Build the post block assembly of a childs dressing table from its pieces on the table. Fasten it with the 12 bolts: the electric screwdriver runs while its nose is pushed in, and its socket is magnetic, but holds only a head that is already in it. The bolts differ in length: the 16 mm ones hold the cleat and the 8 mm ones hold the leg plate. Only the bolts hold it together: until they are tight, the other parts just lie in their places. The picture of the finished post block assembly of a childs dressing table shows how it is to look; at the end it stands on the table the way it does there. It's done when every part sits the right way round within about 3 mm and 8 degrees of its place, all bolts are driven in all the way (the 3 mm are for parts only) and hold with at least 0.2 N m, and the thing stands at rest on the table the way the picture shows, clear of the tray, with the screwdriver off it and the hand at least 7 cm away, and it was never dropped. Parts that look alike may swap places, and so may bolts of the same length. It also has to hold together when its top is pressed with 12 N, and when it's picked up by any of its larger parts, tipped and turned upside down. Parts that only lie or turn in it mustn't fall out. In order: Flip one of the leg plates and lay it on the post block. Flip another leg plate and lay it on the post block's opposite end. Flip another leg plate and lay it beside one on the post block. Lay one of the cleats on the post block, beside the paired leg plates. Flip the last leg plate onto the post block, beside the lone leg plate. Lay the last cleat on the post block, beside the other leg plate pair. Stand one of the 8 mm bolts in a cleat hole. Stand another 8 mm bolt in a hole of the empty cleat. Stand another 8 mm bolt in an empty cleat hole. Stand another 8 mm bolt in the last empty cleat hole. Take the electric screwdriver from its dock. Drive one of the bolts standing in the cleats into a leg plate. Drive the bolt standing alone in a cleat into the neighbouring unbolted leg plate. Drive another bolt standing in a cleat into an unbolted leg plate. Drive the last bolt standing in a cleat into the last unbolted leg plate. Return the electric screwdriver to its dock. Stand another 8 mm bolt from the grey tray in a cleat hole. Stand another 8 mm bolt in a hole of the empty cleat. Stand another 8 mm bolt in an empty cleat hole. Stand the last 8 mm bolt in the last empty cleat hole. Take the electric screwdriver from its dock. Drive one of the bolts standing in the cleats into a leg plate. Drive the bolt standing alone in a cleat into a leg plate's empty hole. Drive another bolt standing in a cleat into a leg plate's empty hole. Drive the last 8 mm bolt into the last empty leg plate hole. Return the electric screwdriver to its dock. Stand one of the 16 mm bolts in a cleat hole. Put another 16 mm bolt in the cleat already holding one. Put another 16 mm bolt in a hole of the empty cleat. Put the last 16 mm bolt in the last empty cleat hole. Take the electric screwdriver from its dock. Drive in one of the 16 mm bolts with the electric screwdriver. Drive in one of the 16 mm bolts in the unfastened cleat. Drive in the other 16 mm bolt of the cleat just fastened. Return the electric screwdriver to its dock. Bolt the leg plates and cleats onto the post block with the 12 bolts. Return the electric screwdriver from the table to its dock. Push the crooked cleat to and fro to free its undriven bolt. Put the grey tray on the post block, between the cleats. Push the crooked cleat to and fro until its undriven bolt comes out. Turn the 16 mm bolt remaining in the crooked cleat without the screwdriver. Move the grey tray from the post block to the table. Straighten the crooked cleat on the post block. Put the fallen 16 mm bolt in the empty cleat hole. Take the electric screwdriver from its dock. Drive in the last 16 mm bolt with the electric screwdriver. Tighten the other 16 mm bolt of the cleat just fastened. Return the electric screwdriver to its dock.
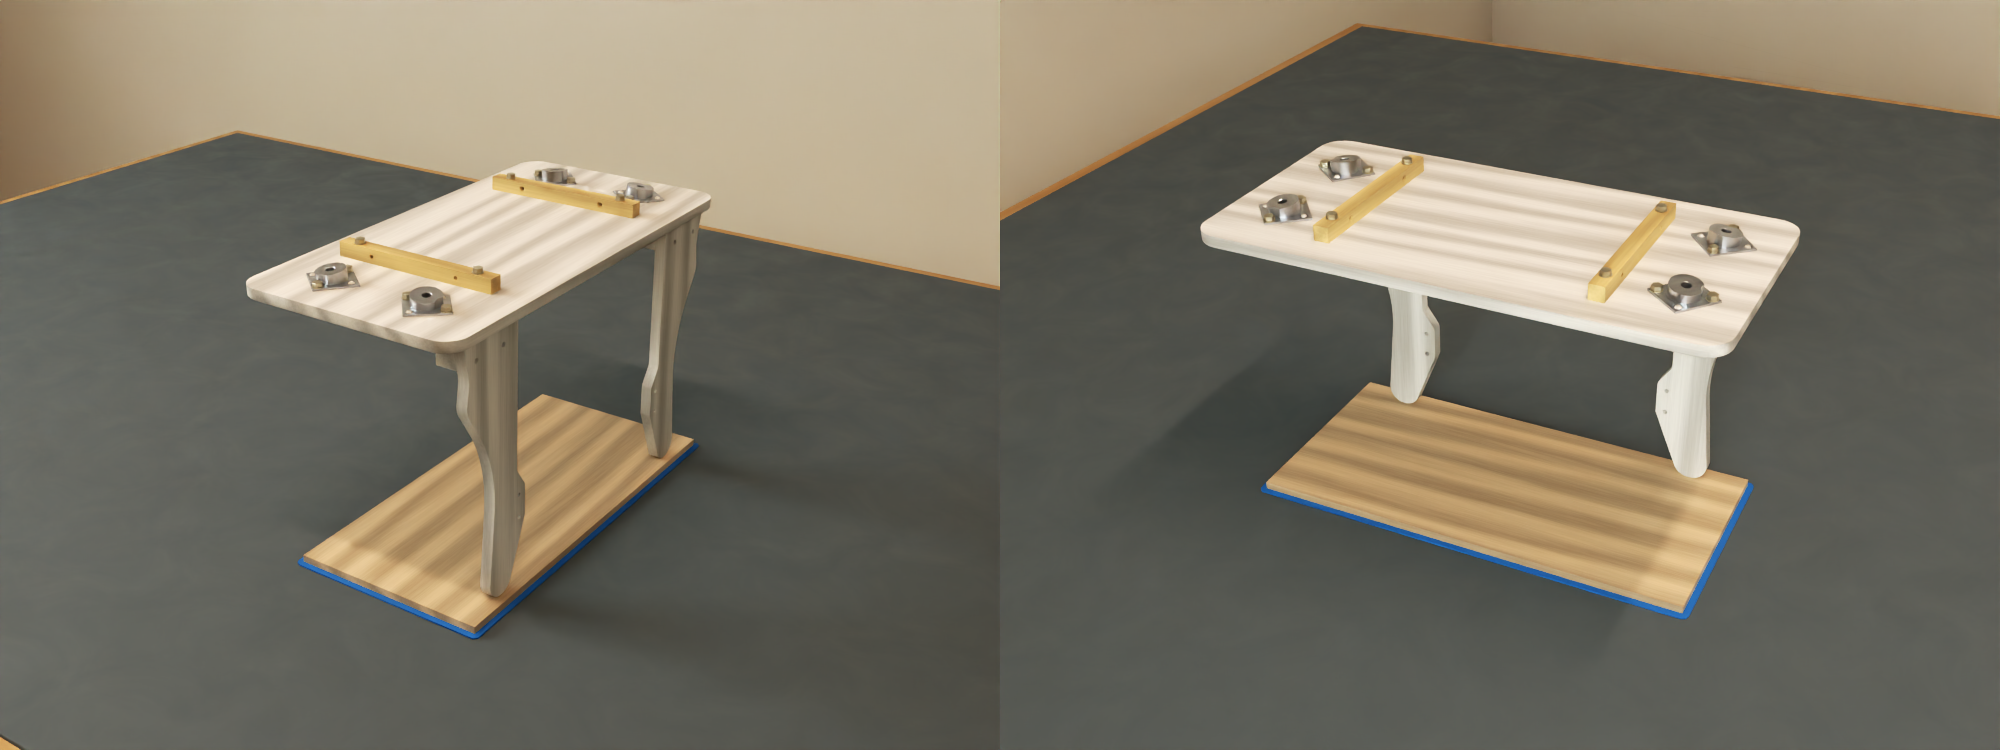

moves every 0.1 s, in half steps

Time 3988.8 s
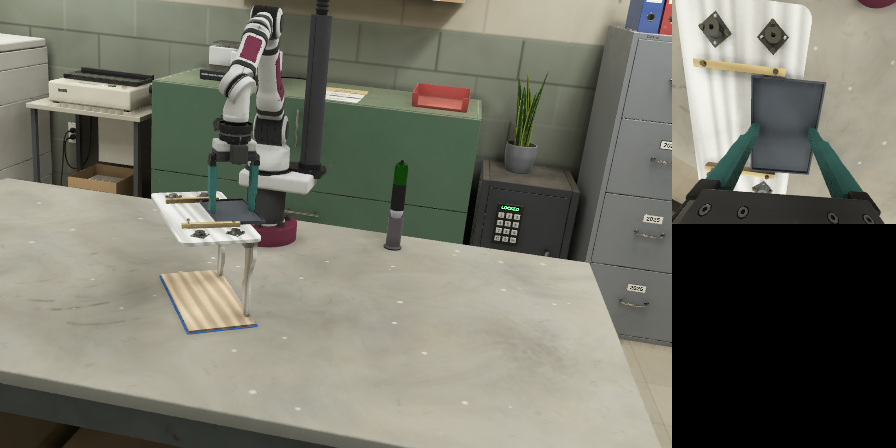C519 R456617608500600500591500541070

R509500506503492500500
R509500506503492500500
R509500506502492499500
R504500505502490499500
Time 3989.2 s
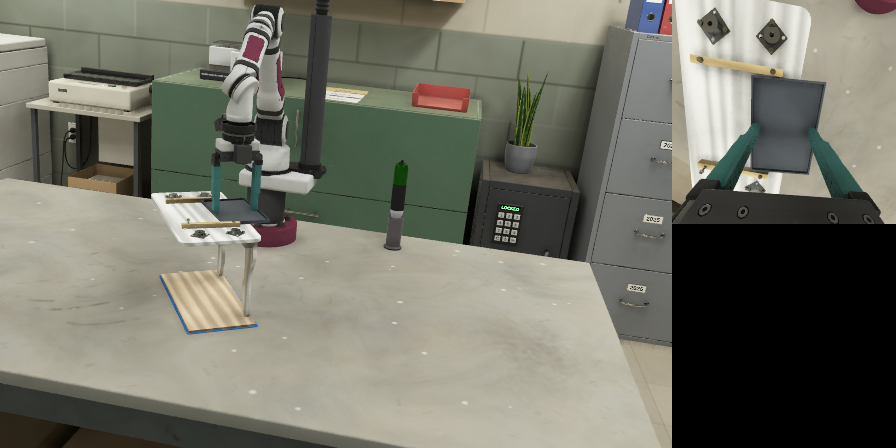C519 R458617610500600500589500546070

R500500503500490500500
R496500501500490500500
R494500502502490499500
R494500502501490502500
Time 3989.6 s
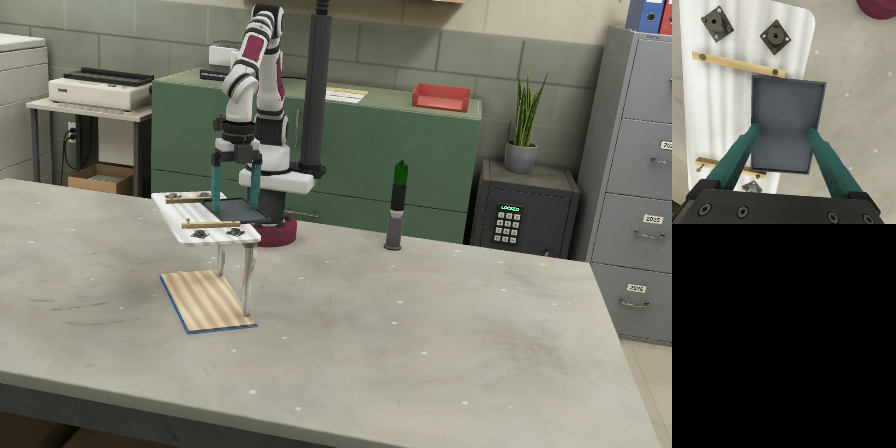C519 R457617610501600500587499549070

hold
hold
hold
hold
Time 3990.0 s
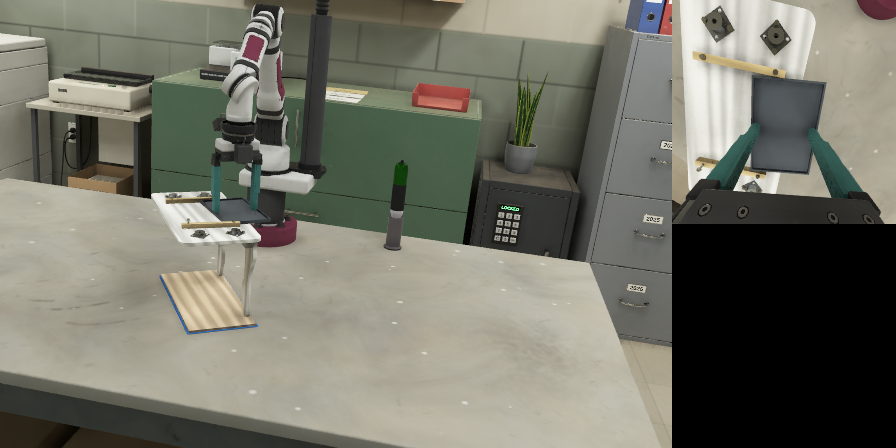C519 R457617610500600500587500549070

hold
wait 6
R496500501501492502490
hold
hold
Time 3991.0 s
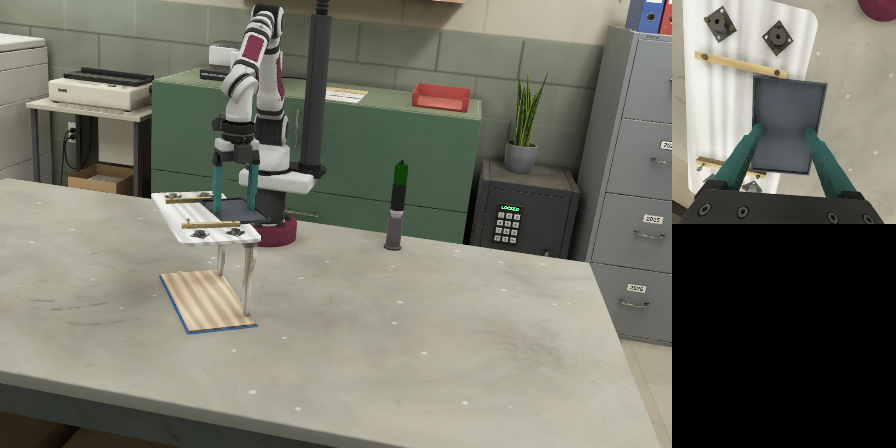C519 R457617610500600500586500551060

hold
R500498500
R500490500
R500482500
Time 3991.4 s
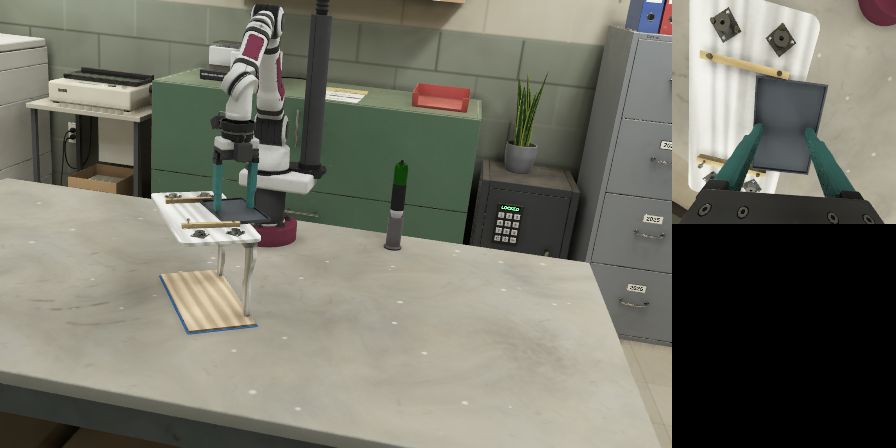C519 R457616610500600500585500552060

R500478500
R500480500502488499500
R500488500500450500500
R500496500500410500460
